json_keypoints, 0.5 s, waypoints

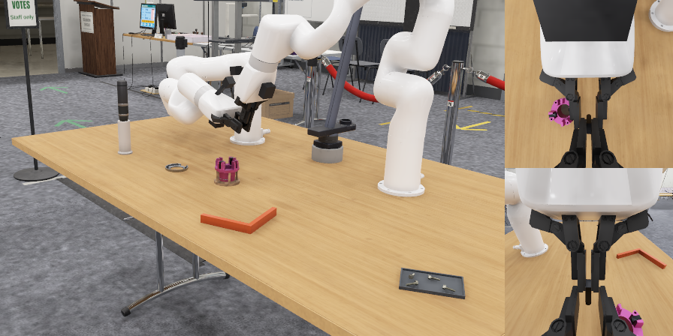R 342 -29 155, -1 95 -31, 100 0 -1, 24. L 342 4 192, -2 -40 -92, -100 1 2, 6. Camera 1348 1200 510, -62 -73 -29, -76 65 2
{"right": {"points": [343.2, -143.0, 191.4, 320.2, -28.8, 155.1, 364.2, -28.6, 154.5]}, "left": {"points": [344.4, 51.9, 302.1, 329.3, 3.8, 192.4, 355.1, 3.7, 192.0]}}

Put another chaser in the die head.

{"right": {"points": [344.0, -180.4, 207.1, 321.2, -67.1, 168.0, 365.2, -67.0, 167.5]}, "left": {"points": [344.7, 51.3, 301.9, 332.7, 3.7, 192.0, 352.9, 3.6, 191.6]}}
